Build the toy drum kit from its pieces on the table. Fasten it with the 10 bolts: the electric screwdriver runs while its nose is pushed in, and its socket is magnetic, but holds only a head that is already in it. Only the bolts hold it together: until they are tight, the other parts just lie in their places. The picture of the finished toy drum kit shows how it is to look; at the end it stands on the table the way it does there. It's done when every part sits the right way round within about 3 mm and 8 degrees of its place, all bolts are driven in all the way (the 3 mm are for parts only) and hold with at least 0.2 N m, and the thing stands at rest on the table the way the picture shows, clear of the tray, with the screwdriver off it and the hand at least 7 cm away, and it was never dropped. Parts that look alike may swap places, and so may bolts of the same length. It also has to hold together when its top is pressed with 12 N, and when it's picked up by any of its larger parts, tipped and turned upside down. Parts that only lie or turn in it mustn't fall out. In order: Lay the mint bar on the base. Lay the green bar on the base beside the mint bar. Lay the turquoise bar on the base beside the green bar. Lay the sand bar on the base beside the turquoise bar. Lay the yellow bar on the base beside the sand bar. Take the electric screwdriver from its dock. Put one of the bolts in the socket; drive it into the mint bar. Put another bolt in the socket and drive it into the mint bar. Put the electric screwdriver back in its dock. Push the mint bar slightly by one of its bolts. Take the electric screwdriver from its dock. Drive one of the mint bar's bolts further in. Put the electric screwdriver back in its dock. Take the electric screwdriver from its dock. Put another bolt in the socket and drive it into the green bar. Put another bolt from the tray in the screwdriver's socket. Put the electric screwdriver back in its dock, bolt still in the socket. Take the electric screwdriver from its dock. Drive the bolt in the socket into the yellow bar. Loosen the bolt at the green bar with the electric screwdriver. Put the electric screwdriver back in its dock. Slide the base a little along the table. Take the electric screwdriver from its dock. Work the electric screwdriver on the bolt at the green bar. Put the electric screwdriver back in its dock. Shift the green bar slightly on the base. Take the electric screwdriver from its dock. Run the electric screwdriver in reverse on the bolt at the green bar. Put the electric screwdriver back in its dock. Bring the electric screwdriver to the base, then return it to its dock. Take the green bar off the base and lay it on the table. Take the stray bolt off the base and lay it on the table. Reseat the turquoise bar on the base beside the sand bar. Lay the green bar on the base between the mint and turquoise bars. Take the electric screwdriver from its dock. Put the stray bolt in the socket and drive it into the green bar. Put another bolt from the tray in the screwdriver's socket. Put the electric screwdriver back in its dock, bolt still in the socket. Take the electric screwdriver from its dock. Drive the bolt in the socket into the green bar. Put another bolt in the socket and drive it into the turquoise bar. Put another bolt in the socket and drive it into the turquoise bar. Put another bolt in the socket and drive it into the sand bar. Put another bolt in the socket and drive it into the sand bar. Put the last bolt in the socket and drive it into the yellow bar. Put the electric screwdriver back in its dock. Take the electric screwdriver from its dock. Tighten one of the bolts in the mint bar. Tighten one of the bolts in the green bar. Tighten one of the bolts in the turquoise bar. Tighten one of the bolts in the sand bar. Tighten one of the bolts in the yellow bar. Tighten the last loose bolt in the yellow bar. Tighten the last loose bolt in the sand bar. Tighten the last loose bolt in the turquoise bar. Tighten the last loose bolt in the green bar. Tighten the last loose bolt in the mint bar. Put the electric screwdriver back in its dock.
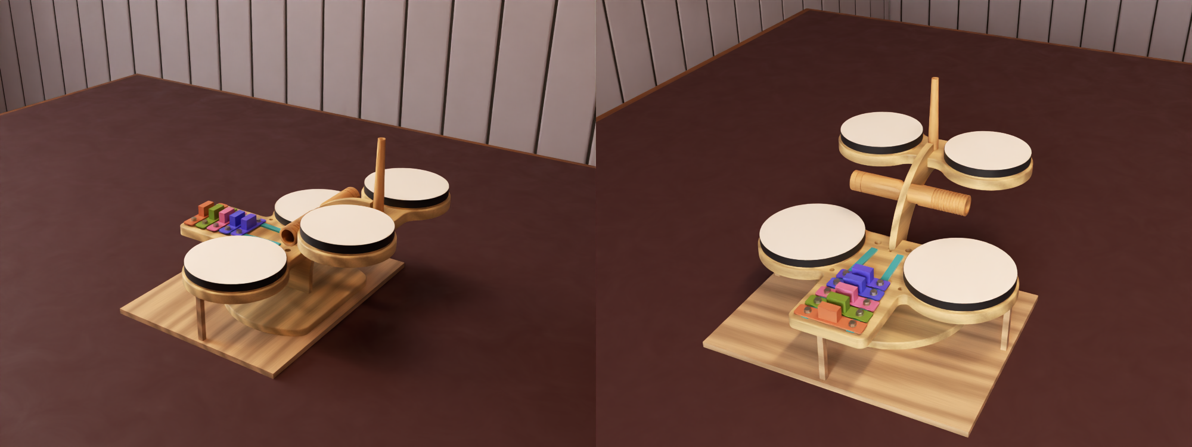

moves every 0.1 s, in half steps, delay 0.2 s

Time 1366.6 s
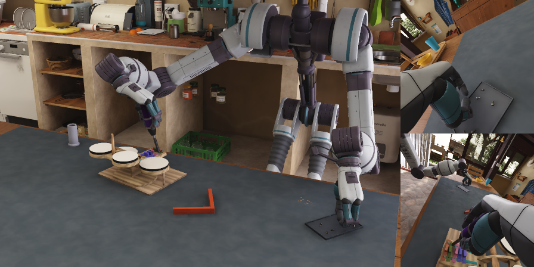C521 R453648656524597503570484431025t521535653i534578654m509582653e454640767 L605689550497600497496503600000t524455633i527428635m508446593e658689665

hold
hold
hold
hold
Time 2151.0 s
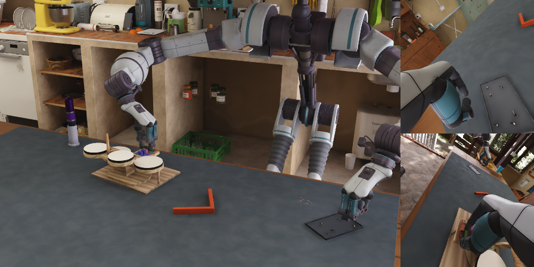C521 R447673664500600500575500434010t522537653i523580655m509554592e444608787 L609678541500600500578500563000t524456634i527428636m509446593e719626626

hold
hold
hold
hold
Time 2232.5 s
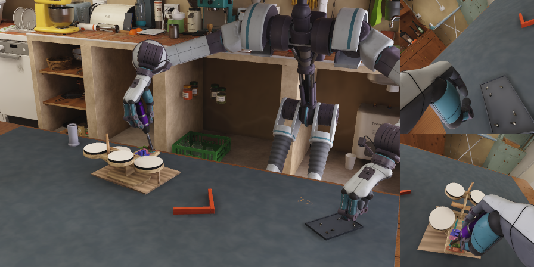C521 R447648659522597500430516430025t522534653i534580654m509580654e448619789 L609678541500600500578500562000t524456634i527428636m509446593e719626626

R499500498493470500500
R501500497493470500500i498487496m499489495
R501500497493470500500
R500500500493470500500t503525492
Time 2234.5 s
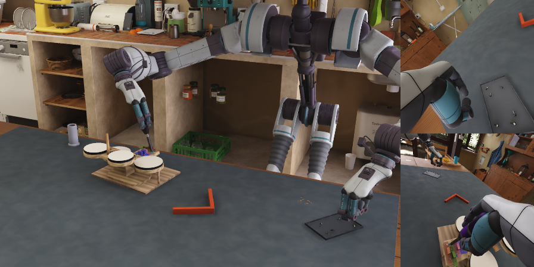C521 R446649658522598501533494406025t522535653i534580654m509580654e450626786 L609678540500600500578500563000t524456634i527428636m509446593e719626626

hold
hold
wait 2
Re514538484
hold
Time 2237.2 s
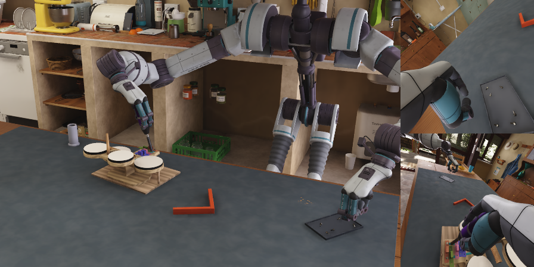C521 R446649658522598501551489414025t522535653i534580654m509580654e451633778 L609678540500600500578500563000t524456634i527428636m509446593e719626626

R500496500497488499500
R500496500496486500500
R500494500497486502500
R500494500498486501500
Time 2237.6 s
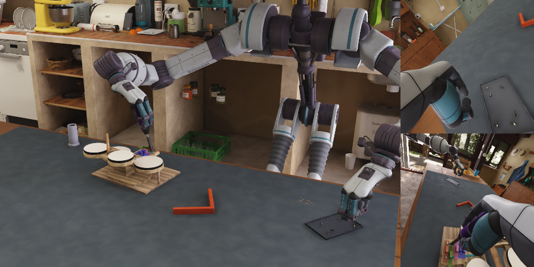C521 R446649658522597501559487420025t523535653i534580654m509580654e451634775 L609678541500600500578500562000t524456634i527428636m509446593e719626626

R500494500497486499500
R500494500497486499500
R500494500498486501500
R500494500498486501500
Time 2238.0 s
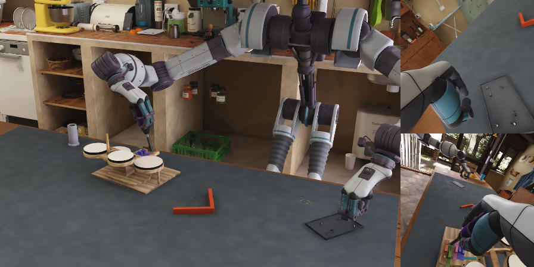C521 R446648658522598501566486426025t523535653i534580654m509580654e451635772 L609678540500600500578500562000t524456634i527428636m509446593e719626626

R500492500497486499500
R499492503497486499500
R499492503497486499500
R500494500498488501500
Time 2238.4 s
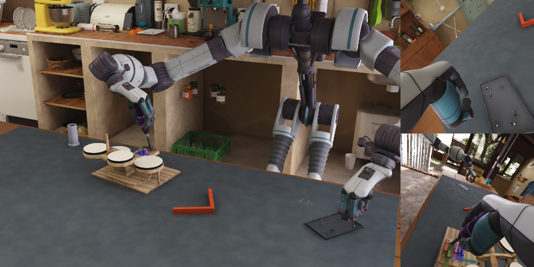C521 R446648658522598501574484435025t523534653i534580654m509580654e451635769 L609678540500600500578500563000t524456634i527428636m509446593e719626626

R500494500498492501500
hold
hold
hold
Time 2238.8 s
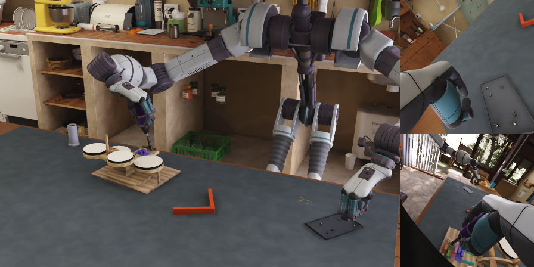C521 R446648658522598501577483439025t523534653i534580654m509580654e451635767 L609678540500600500578500562000t524456634i527428636m509446593e719626626

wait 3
R500494500
hold
hold
R500498500
R502500499
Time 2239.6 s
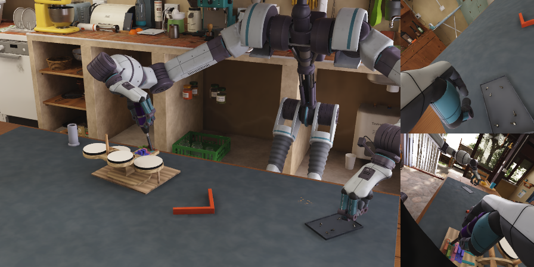C521 R446648658522598501577483439025t523534653i534580654m509580654e451635767 L609678540500600500578500563000t524456634i527428636m509446593e719626626

R503502501
R503502501
hold
hold
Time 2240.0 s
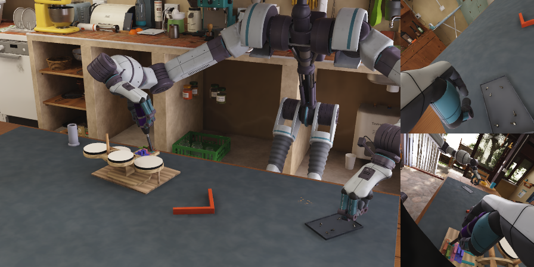C521 R447649658522598501577483439025t523535653i534580654m509580654e451635767 L609678540500600500578500562000t524456634i527428636m509446593e719626626

hold
hold
Rt501524492
hold
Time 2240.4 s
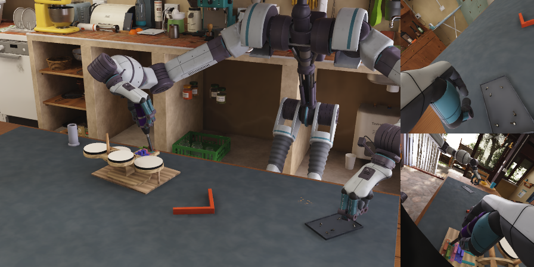C521 R447649658522598501577484439025t523535653i534580654m509580654e451635767 L609678541500600500578500562000t524456634i527428636m509446593e719626626

hold
Rt501525492
Rm500488495
R500498500
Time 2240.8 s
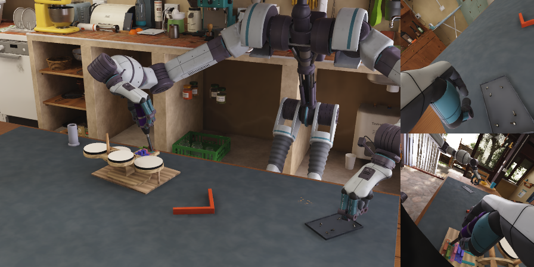C521 R447649658522598501577484439025t522535653i534580654m509580654e451636767 L609678541500600500578500563000t524456634i527428636m509446593e719626626

R500496500502504499500
R500496500503508501500
R498494501500502500500
R500492500497492499500
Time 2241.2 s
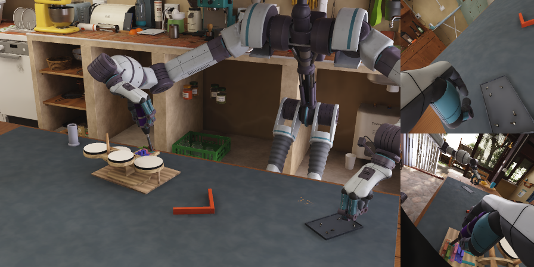C521 R447649658522598501576484437025t522534653i534580654m510580654e451635768 L609678541500600500578500562000t524456634i527428636m509446593e719626626

R500492500500496500500
R500494500503510501500
R498494501500506500500
R499494503497492499500
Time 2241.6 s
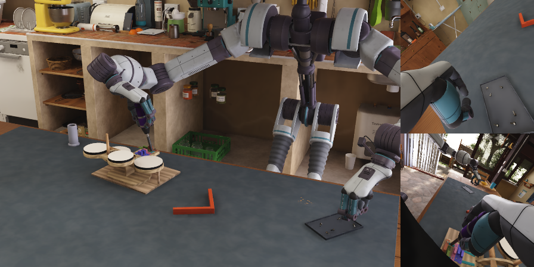C521 R447648658522598502576484437025t522534653i534580654m510580654e451635767 L609678540500600500578500563000t524456634i527428636m509446593e719626626

R499494498498494501500
R499498498503508501500
R500498500503506501500
R501496502497494499500
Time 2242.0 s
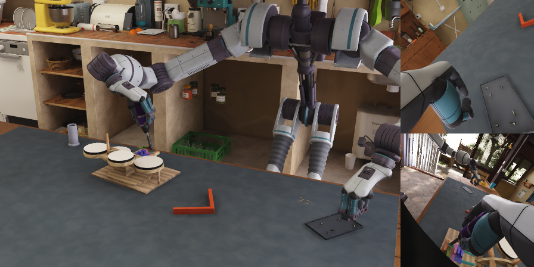C521 R446647658521598501576484437025t522534653i534580654m510580654e451635767 L609678540500600500578500563000t524456634i527428636m509446593e719626626

R500494500497496499500
R500496500503508501500
R498496501503508501500
R499494503500500500500
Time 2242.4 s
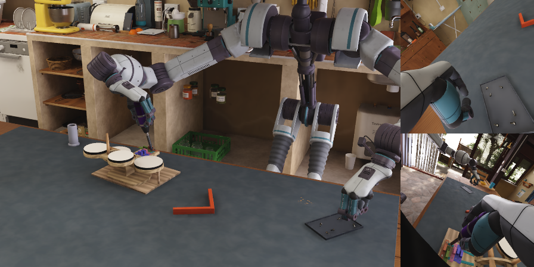C521 R446647658522598501576484437025t522534653i534580654m510580654e451635767 L609678541500600500578500563000t524456634i527428636m509446593e719626626

R499496503497496499500t502525492
R500498500
hold
Rm499488495
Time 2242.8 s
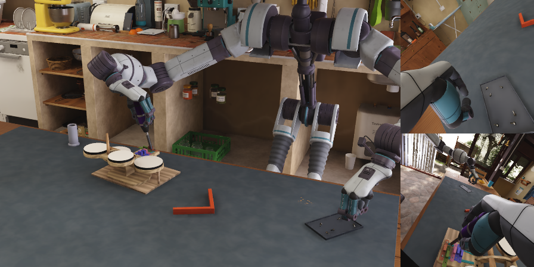C521 R446647658522598501575484436025t522534653i534580654m510580654e451635768 L609678541500600500578500562000t524456634i527428636m509446593e719626626

hold
hold
hold
hold
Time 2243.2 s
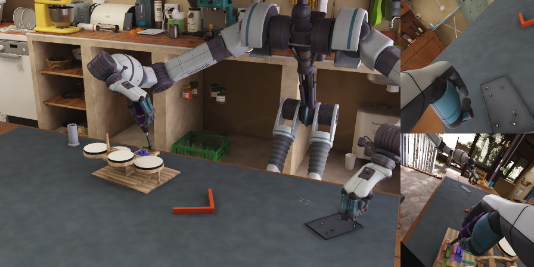C521 R446647658522598501575484436025t522535653i534580654m509580654e451635768 L609678541500600500578500562000t524456634i527428636m509446593e719626626

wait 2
R501494502503506501500
R499492503503516501500
R499488503504532502500
R499484506507546503500
R501484506508556502500e498474572
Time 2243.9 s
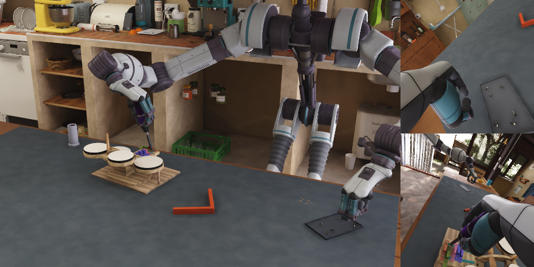C521 R446646658522598501570485430025t522535653i534580654m509580654e451634772 L609678540500600500578500562000t524456634i527428636m509446593e719626626

R500484504510560501500
R502486503510562501500
R501490502510562501500
R500492500510562501500
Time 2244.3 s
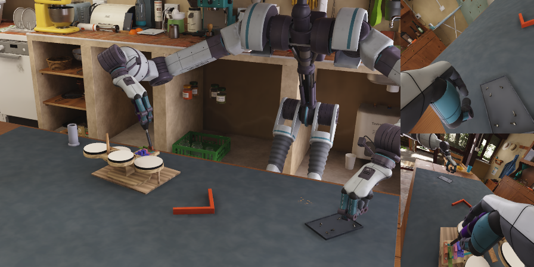C521 R446643659520598500537492407025t522535653i534580654m509580654e450628785 L609678541500600500578500562000t524456634i527428636m509446593e719626626

R500494500512560500500
R502494499512558500500
R502498499510556501500
R502498499511556503500
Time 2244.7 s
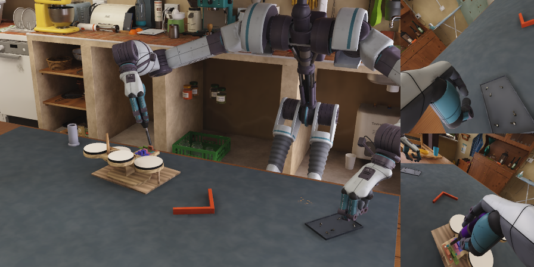C521 R446643659520598500494501400025t522535653i534580654m509580654e449621793 L609678541500600500578500563000t524456634i527428636m509446593e719626626

R503498498513558502500
R503496498513560502500t503525493
R502498499513560502500
R499498498513560502500
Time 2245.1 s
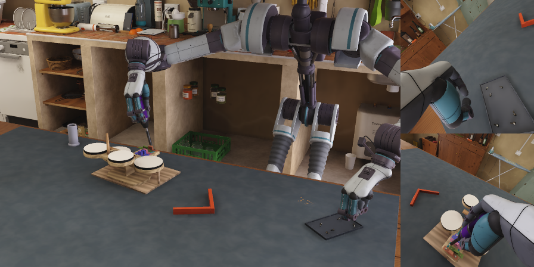C521 R446643659520598500454510412025t522535653i534580654m509580654e448618792 L609678541500600500578500563000t524456634i527428636m509446593e719626626

R501498497513560502500
R501498497514558500500t502524493
R501498497515556502500i498488496m499489495
R501498497513546502500t501523493e496516441
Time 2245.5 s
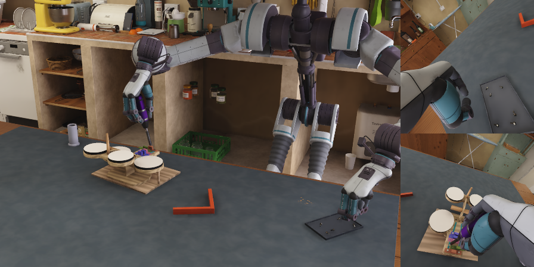C521 R446643658520598500421516440025t523535653i534580654m509580654e448623782 L609678541500600500578500563000t524456634i527428636m509446593e719626626

R503498498510532501500e491494463
R503496501506518501500
R501496502t501524492m500489495
Ri498487496
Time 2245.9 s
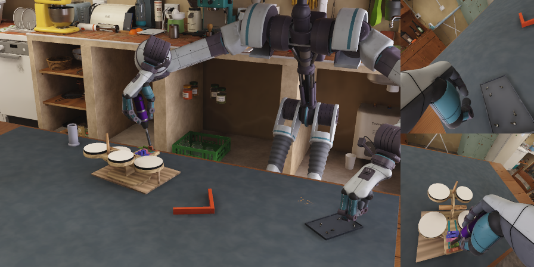C521 R446643658520598501408520467025t523535653i534580654m509580653e446624774 L609678540500600500578500562000t524456634i527428636m509446593e719626626

Rt501525492
Rm500488495
hold
hold
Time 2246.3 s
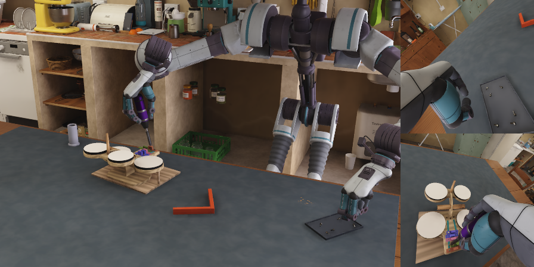C521 R446643658520598501407519469025t523535653i534580654m509580653e447624774 L609678541500600500578500562000t524456634i527428636m509446593e719626626

hold
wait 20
Re497494499
R500502500
R503508501
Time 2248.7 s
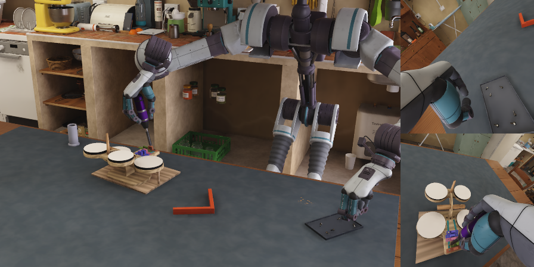C521 R446643658520598502407519469025t523535653i534580654m509580653e446623774 L609678541500600500578500562000t524456634i527428636m509446593e719626626

R504514502
R503516501
R502512499
R502508499
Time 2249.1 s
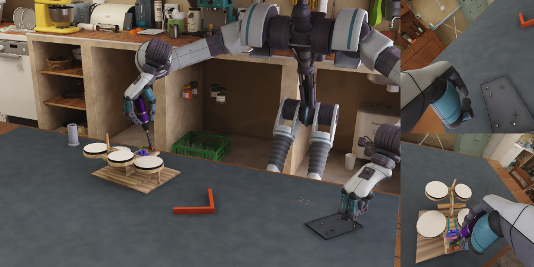C521 R447646658520598502407519469025t523535653i534580654m509580653e447624775 L609678541500600500578500562000t524456634i527428636m509446593e719626626

hold
R501500502
hold
hold
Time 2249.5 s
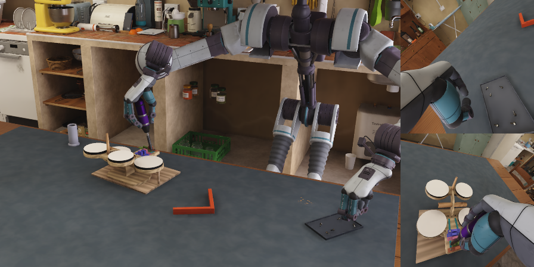C521 R447647658520598501407519469025t523535653i534580654m509580653e447624775 L609678540500600500578500563000t524456634i527428636m509446593e719626626

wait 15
R503500501
hold
R502500499
R500500500
hold
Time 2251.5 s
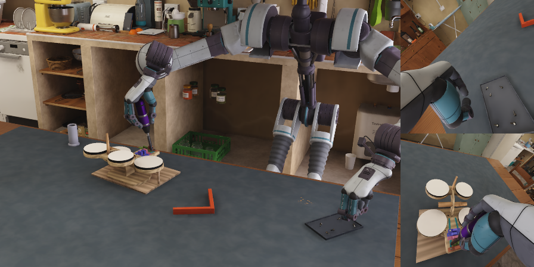C521 R447647658520598501407519469025t523535653i534580654m509580653e447625775 L609678541500600500578500562000t524456634i527428636m509446593e719626626

R501500502
R500500500500496500500
R500500500497484499500
R501500502494474499500
